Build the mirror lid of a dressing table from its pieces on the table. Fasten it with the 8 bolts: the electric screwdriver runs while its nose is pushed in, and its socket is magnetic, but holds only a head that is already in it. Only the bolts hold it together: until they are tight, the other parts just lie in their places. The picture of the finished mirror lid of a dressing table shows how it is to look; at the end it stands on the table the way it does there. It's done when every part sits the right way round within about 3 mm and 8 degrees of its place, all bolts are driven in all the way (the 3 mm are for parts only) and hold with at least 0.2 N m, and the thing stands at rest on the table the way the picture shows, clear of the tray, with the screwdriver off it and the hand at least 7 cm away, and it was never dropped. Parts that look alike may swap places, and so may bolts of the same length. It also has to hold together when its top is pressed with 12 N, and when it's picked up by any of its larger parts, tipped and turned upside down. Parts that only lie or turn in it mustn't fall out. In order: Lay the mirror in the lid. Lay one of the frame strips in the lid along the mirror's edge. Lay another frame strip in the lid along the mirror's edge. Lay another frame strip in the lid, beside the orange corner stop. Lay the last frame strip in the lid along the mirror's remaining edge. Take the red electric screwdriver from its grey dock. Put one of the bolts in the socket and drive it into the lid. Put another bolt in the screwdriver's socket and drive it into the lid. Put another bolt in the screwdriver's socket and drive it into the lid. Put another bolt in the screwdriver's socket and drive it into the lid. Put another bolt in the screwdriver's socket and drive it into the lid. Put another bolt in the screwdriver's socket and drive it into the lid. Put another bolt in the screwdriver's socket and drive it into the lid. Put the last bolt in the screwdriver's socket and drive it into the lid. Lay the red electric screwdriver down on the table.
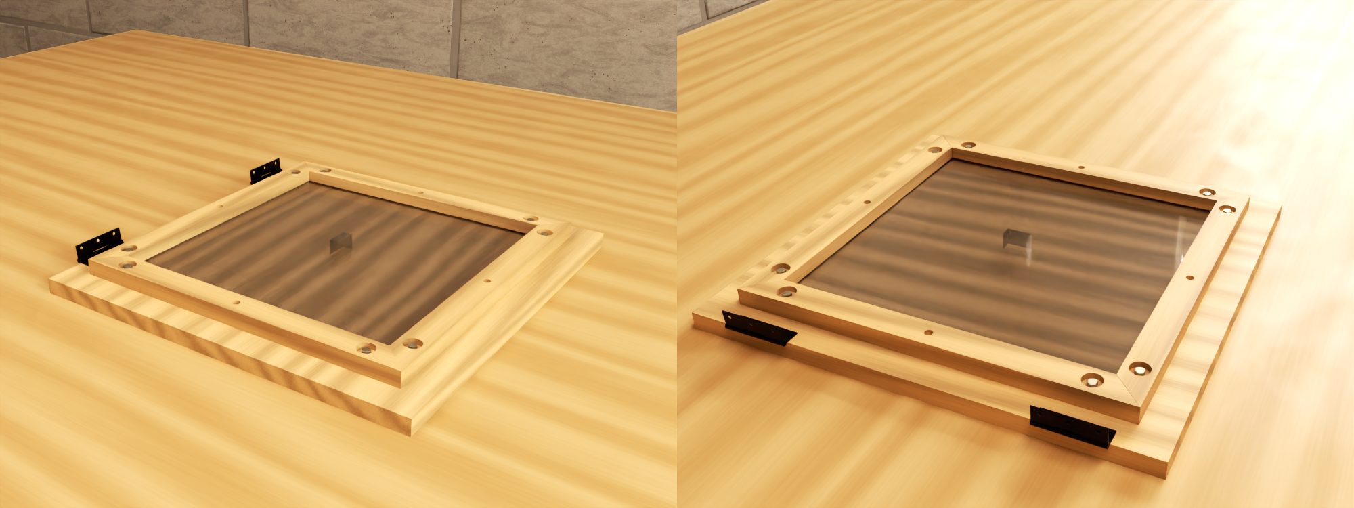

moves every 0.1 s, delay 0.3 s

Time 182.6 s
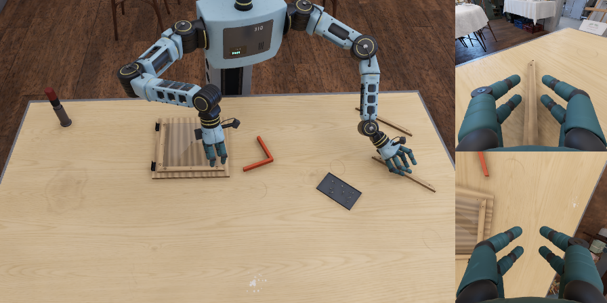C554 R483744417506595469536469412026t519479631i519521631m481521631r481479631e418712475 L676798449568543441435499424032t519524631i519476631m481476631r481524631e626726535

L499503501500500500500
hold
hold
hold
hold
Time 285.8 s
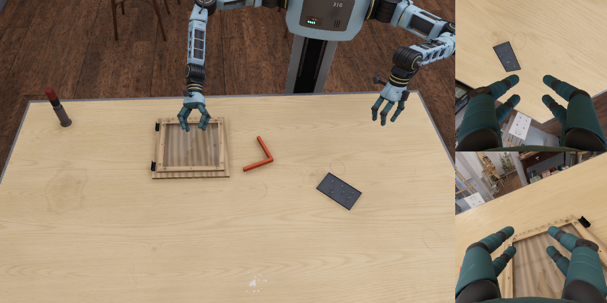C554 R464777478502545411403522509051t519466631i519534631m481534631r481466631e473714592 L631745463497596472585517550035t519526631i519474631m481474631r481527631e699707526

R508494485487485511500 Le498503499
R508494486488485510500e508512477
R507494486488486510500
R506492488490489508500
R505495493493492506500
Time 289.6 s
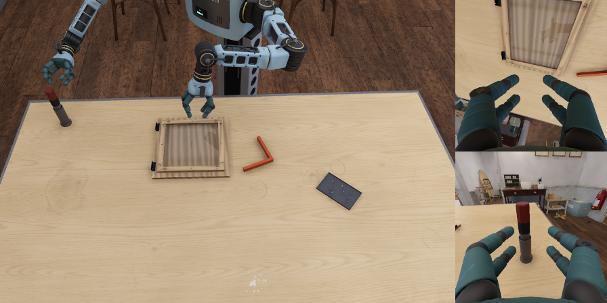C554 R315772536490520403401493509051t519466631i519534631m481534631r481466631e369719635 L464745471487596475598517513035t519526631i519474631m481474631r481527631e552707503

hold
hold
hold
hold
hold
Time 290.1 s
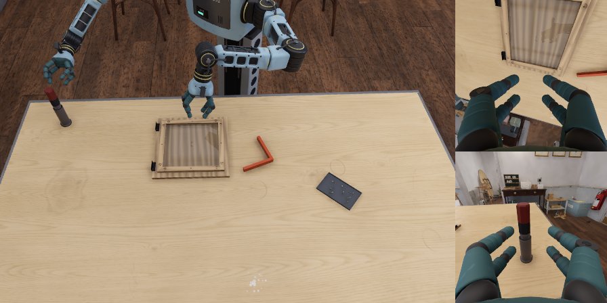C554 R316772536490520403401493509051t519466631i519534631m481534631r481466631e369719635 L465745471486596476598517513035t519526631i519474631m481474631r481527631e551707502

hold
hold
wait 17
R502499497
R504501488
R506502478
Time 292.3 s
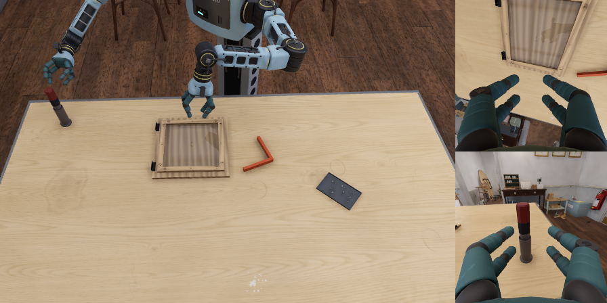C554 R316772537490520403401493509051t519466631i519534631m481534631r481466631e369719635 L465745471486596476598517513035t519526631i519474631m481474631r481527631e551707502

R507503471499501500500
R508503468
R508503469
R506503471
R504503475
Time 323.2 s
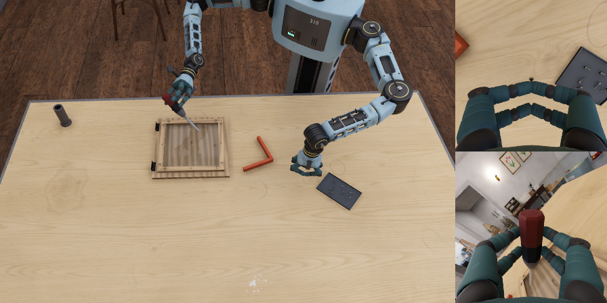C554 R448763493471512405431566529025t519480631i519522630m481521630r481480630e463723615 L565793440505600499598495478000t519505608i519495608m481495609r481506609e638723468

R527519514495507482500 L468494526500476501500
R527518513495507482500 L468495526500476500500
R527518513494507482500 L469494526500477500500
R527518513494507482500 L470494525500477500500
R527519514495507482500 L471494525500477501500
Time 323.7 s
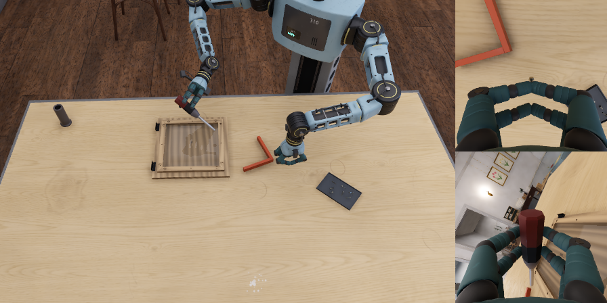C554 R461771498464514408456585530025t519480631i519522630m481521630r481480630e464727616 L550791450505600500599495515000t519505608i519495608m481495609r481506609e628723467

R527519514495507482500 L471495526500476501500
R527518513495506483500e502511493 L470496526500476501500e471499506
R526517510495506484500 L470496526500477501500
R526515506496505486500 L470496525500479501500
R525512501497505488500 L471496524500482500500
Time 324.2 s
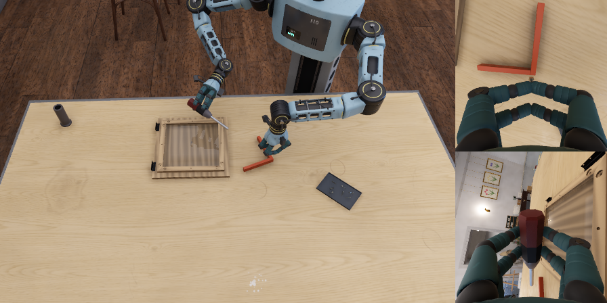C554 R473779504459517411484595526025t519480631i519522630m481521630r481480630e465732615 L536789459505600502587495549000t519505608i519495608m481495609r481506609e617724469

R524509498497504491500 L473497522500485500500
R521505496498502494500 L477497519500489501500
R518503495499501496500 L481498515500492501500
R514500495 L487498511500495501500
R510500496 L491499508
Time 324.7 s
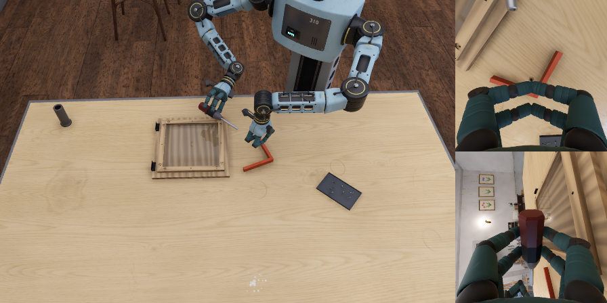C554 R483785505455521413504598521025t519480631i519522630m481521630r481480630e467738610 L523788468504600503569495572000t519505608i519495608m481495609r481506609e604724472

hold
R503499499 L499499503
hold
hold
hold
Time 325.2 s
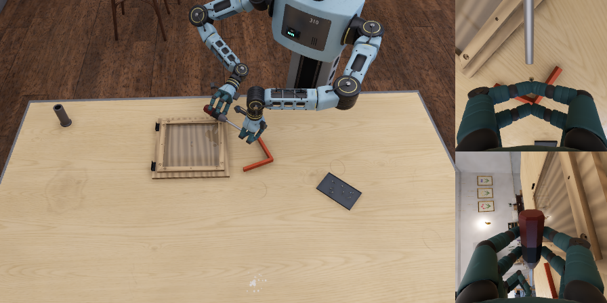C554 R488785503455522413507598521025t519480631i519522630m481521630r481480630e468741606 L517787472503600503565495576000t519505608i519495608m481495609r481506609e598725475

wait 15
R503498500
R505497500
R507496499
R508497498
R507498496
R507499496
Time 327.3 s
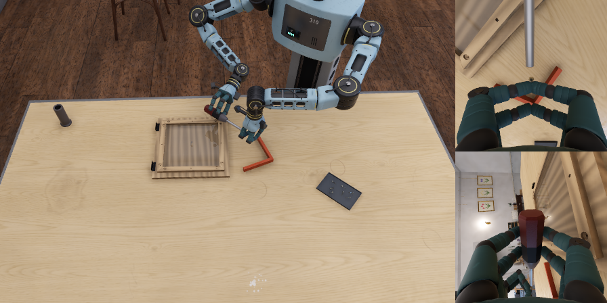C554 R488785503456522413507598521025t519480631i519522630m481521630r481480630e468741606 L517787472503600503565495576000t519505608i519495608m481495609r481506609e598725475

R506498497
R506498498
R505498498
R505499498
R506499497
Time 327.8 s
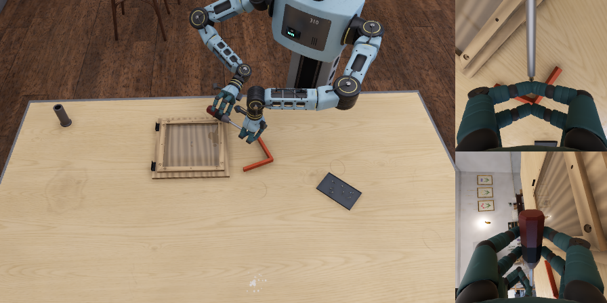C554 R491785501456521413506598521025t519480631i519522630m481521630r481480630e468743604 L517787472503600503565495576000t519505608i519495608m481495609r481506609e598725475

R507499496
R507499496
R506499496
R506498496
R505498497
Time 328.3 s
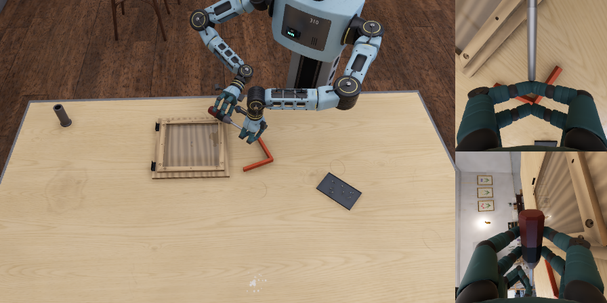C554 R493785500455522413507598521025t519480631i519522630m481521630r481480630e469744602 L518787471503600503565495576000t519505608i519495608m481495609r481506609e598725475

hold
hold
R503498500 Lm500509494
R501498501 Lt500497498i500507494
R499498502499500499500
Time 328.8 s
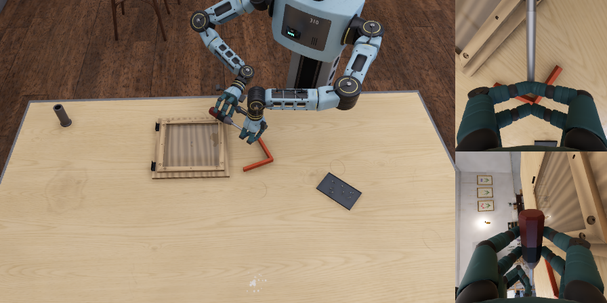C554 R493785499455522413506598521025t519480631i519522630m481521630r481480630e469744601 L518787471503600503565495576000t519504607i519495609m481495609r481506609e598725475

R498498502
R499498502
hold
hold
hold
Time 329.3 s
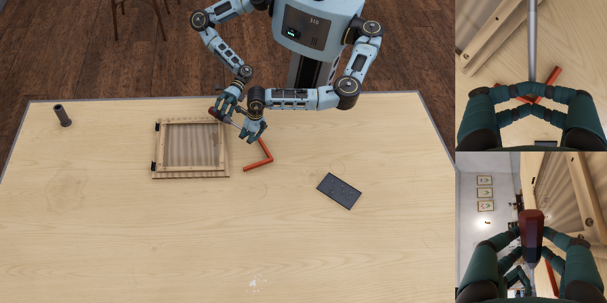C554 R493785500455522413507598521025t519480631i519522630m481522630r481480630e469744602 L518787472503600504565495576000t519504607i519496608m481495609r481506609e598725475

hold
hold
hold
hold
hold
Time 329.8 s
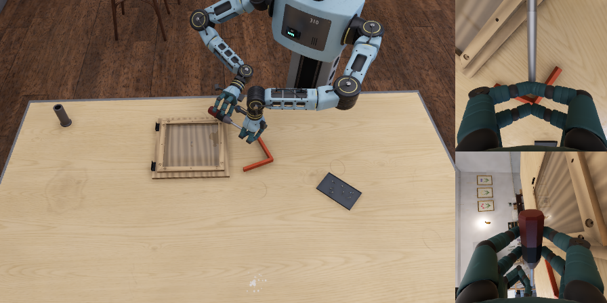C554 R492785500455522413507598521025t519480631i519522630m481522630r481480630e469744602 L517787472503600503565495576000t519504607i519496608m481495609r481506609e598725475

hold
hold
hold
hold
hold
hold
hold
hold
hold
hold
hold
hold
Rt499525489
hold
Rt500525489
Ri501462479
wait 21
Lt500500499i500503497m500504496r500496497
Lt500506501i500496499m500497498r500503499
Lt500509502i500491501m500492500r500507500
hold
hold
hold
hold
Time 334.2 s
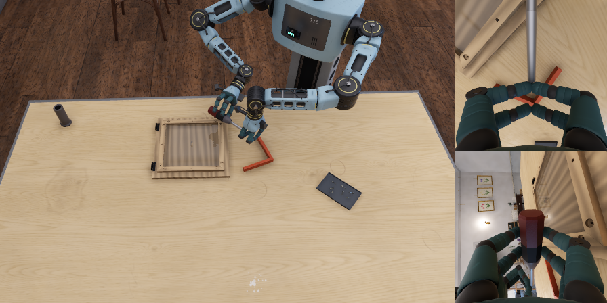C554 R492785500455522413507598521025t519480631i519522630m481521630r481480630e469744602 L517787472503600503565495576000t519509608i519493608m481492608r481509608e598725475

R499498502 L502499500
R494498506500500501500 L506496497
R487497508501500502500 L510492493
R482493502503499506500 L516490488
R478489493505498511500e494485501 L522491483
R476485484508496515500 L530496479500502500500
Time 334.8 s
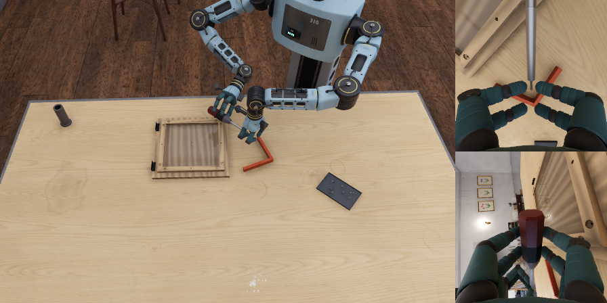C554 R491785501455521413507598521025t519480631i519522630m481521630r481480630e469743603 L518787472503600503565495576009t519513609i519487609m481487609r481513609e598725475

R475482478509496518500 L537500477500503500500
R475481476510496519500 L542505477500504500500e537498489
R475481475510496520500 L544507478500505500500
R474481476511496520500 L544509479500506499500
R474481476511496520500 L543509479500506499500
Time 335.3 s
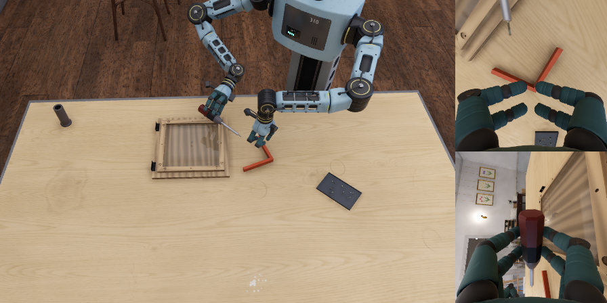C554 R481781497455522413490595529025t519480631i519522630m481521630r481480630e466737604 L528784464503600503566496575010t519513609i519487609m481487609r481513609e608723470

R474480476511496520500 L543509479500506499500
R474480475511495519500 L544509478501506500500
R474481474510495519500 L544509478501506500500
R475482474510495520500 L543509478500505500500
R475483475510496520500e499485479 L543510479500505499500
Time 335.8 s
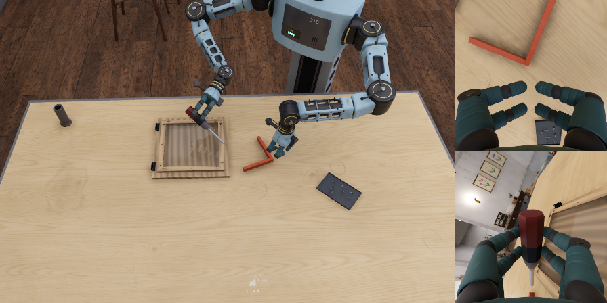C554 R469775487454522414460582542025t519480631i519522630m481521630r481480630e464732599 L546788455503600503572496569010t519513609i519487609m481487609r481513609e626724468

R474484475511496520500 L543509479500506499500e529497504
R474485475511496520500 L543509479500506499500
R474486475511496520500 L543508478500506500500
R475485475510496520500 L543508479500505500500
R475486475510496520500 L543509479500506500500
